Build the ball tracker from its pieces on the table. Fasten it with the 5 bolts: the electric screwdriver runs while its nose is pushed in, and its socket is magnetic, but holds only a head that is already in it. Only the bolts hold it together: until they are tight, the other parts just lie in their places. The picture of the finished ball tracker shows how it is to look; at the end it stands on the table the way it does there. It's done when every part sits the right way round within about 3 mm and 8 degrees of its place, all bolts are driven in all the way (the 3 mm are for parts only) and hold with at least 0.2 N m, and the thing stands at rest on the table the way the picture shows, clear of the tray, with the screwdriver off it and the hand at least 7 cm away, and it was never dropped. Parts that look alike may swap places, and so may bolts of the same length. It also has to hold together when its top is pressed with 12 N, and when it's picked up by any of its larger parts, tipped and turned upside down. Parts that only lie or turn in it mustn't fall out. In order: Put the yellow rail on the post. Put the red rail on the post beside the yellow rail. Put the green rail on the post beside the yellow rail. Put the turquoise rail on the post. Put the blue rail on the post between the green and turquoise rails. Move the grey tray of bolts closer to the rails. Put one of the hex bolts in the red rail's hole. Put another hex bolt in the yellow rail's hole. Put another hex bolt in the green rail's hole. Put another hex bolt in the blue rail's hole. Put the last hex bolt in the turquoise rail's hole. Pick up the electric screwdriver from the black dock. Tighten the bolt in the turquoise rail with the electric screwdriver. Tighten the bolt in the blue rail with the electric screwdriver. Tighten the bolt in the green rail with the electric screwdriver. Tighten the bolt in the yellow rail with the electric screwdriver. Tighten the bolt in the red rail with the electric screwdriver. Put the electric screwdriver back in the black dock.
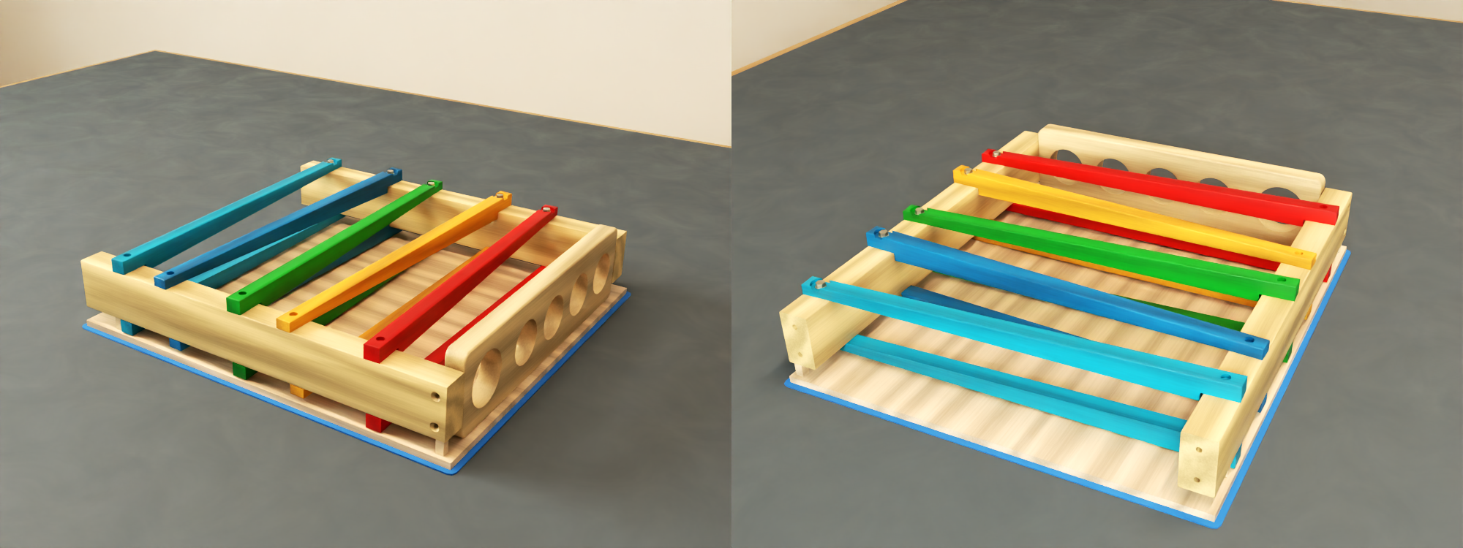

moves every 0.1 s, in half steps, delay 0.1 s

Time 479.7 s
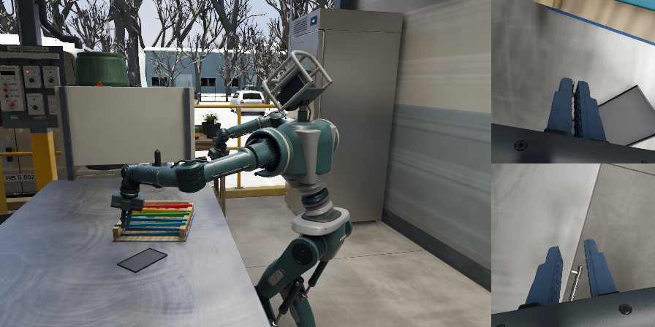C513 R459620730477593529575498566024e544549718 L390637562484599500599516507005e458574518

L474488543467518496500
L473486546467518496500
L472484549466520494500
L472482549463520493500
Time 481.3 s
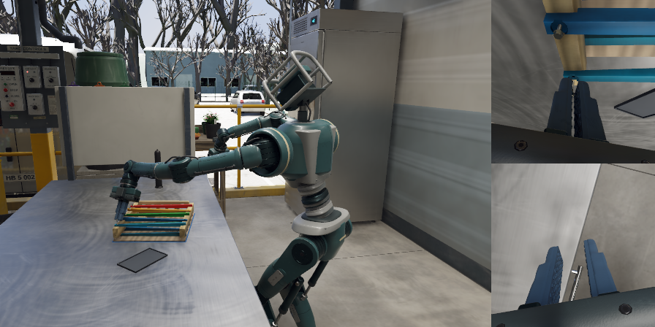C513 R459620730477593529575498566024e544549718 L376639584486585450596498471005e443581568

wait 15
L501502502
L499504503
hold
L500502500
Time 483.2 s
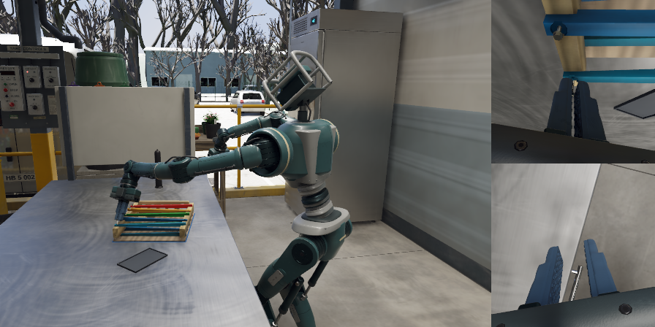C513 R459620730477593529575498566024e544549718 L376639584486585450596498471005e444581568

L500502500
L500504500
L500504500
hold
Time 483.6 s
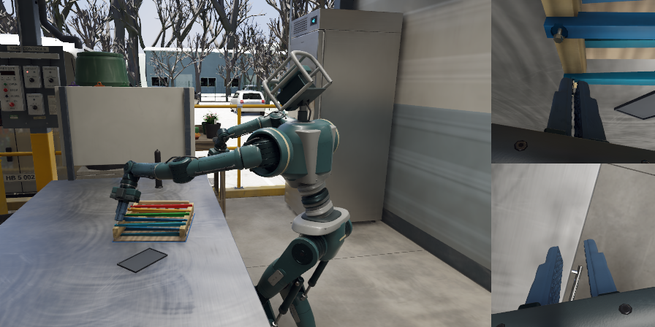C513 R459620730477593529575498566024e544549718 L376640584486585450596498471005e444581569

L499502498
L499504498
hold
L503502501
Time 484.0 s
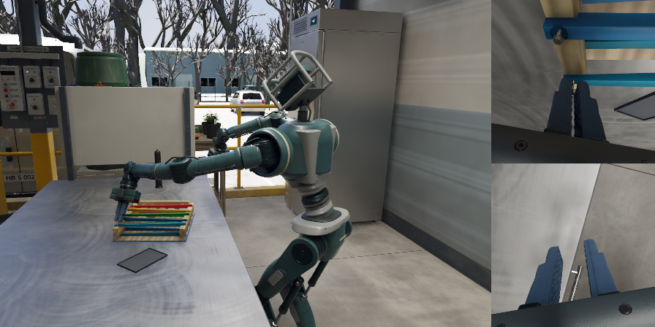C513 R459620730477593529575498566024e544549718 L376640584486585450596498471005e444581569

L503502501
L503504501
L501504502
hold
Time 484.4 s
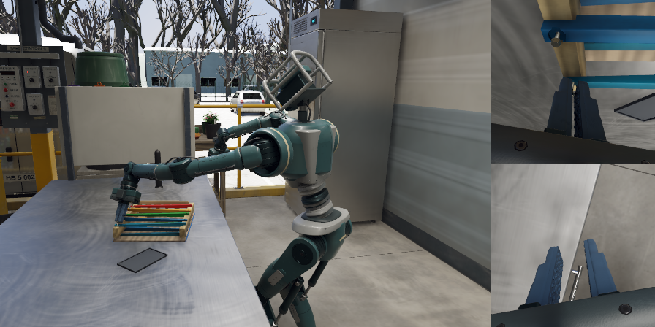C513 R459620730477593529575498566024e544549718 L376641584486585450596499471005e444581568

L499502503
L498502501
L497502499
L499502498
